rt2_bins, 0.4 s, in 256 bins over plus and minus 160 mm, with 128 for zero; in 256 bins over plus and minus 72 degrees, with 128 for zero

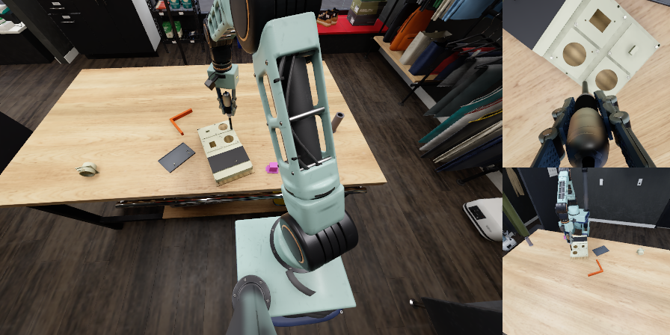R 571 173 926, 1 1 -100, 31 95 1, 30. Base. Camera -14 129 1427, 50 -5 -86, -9 -100 0

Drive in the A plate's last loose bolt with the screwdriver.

0 128 128 127 128 128 128 219 128 128 128
